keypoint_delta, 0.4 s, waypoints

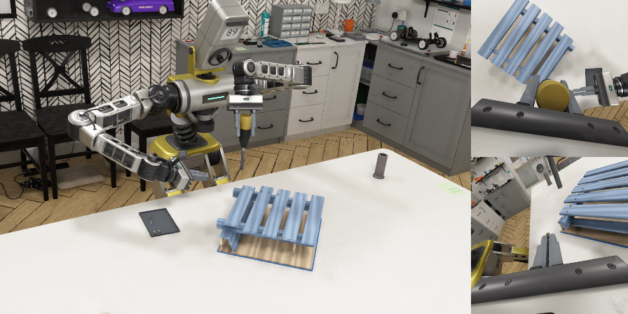R -49 806 1546, 80 33 51, 45 22 -86, 2. L 78 638 1546, 8 90 -42, -99 1 -16, 36. Base. Camera 944, 3 42 90, 100 -7 0

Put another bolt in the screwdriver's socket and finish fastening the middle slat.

R517513509508450506507441515 L452484508489499507470499486 B500500500
